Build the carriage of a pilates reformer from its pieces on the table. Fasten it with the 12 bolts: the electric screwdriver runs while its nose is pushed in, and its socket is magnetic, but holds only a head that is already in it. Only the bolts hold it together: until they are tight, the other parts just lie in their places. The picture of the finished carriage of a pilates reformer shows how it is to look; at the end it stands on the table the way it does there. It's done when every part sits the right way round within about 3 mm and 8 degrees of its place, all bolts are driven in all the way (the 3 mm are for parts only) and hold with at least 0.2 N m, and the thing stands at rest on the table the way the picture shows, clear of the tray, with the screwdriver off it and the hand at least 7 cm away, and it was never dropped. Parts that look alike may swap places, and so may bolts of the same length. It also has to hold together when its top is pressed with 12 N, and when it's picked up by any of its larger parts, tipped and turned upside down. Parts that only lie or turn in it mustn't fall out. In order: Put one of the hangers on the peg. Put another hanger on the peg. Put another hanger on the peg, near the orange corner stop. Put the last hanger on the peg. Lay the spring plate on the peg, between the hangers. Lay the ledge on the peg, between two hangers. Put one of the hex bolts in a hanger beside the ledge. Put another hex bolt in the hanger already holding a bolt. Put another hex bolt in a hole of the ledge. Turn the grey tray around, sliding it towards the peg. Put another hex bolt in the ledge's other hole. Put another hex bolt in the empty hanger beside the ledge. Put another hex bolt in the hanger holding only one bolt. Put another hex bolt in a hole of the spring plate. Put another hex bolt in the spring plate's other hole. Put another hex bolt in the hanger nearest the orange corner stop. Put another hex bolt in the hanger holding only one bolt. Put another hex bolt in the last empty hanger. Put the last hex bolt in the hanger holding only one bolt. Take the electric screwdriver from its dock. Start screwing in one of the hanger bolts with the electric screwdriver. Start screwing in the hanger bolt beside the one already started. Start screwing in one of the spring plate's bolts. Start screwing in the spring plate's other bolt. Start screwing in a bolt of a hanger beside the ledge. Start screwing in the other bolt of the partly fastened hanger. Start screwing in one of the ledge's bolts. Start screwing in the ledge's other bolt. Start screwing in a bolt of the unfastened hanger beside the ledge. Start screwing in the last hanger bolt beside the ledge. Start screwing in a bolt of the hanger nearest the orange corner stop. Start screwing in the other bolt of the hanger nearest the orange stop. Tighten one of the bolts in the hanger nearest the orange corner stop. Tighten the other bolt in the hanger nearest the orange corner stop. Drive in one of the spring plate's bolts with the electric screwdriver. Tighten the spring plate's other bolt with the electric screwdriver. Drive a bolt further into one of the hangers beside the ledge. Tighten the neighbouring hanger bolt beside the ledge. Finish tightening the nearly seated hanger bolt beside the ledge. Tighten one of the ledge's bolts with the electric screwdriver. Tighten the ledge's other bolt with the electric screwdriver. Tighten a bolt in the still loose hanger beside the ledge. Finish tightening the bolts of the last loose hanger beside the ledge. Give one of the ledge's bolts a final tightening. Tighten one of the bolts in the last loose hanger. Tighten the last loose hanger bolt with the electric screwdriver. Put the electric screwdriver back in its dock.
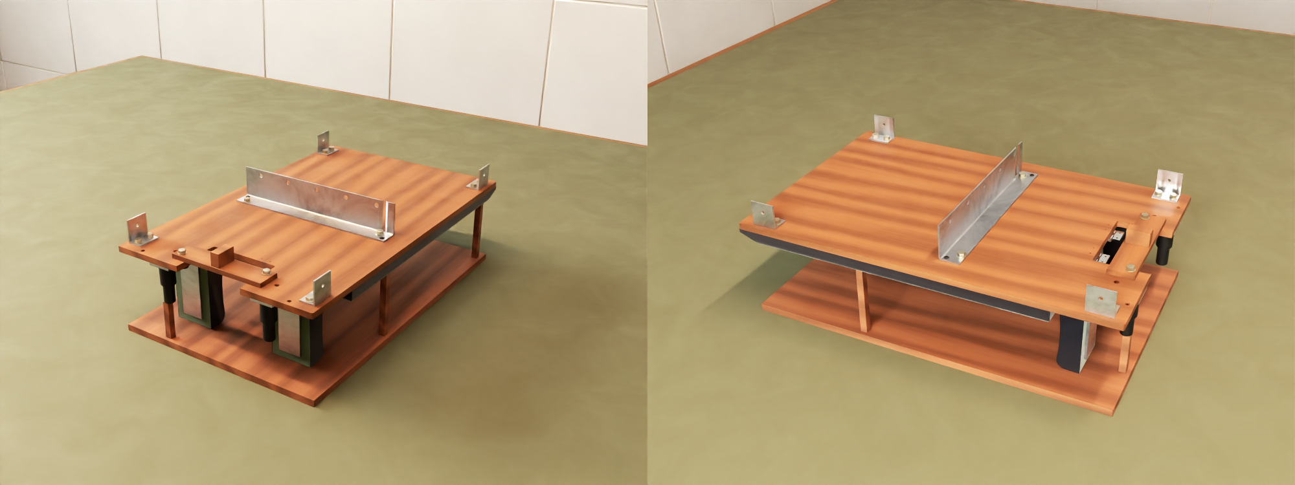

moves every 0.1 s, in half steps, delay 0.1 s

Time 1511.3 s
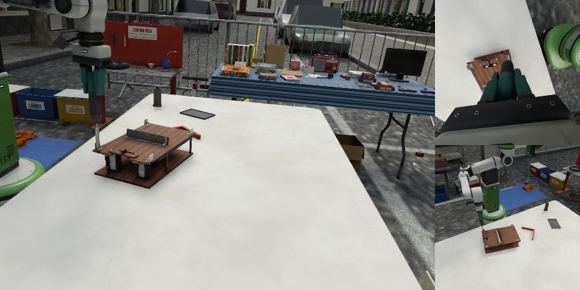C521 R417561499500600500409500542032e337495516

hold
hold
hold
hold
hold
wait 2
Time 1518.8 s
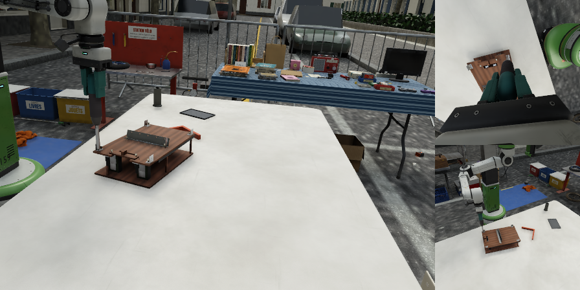C521 R418562499500600501409500542032e337495516

hold
R498502500
R498496500
R498492500
hold
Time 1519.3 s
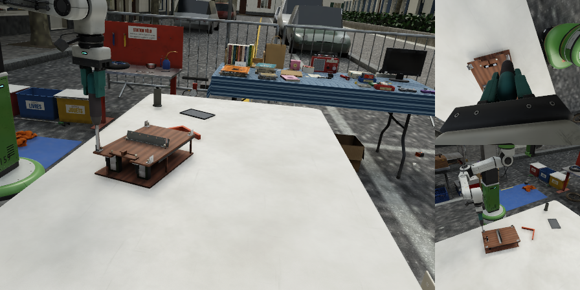C521 R417562499501600501409500542032e337495517

hold
hold
hold
hold
hold
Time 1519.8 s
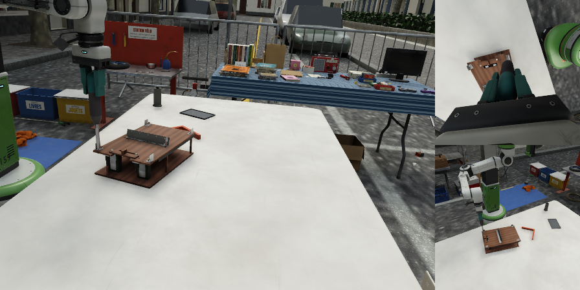C521 R417561499501600501409500542032e337495516

hold
hold
hold
hold
hold
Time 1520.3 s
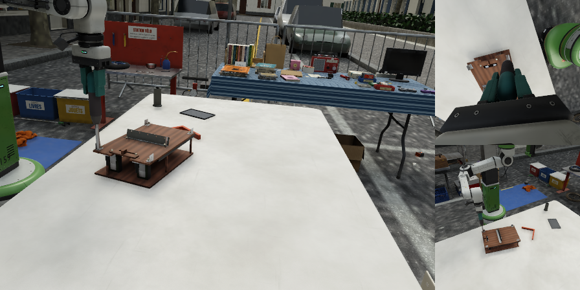C521 R417561499501600501409500542032e337495517

hold
hold
hold
hold
hold
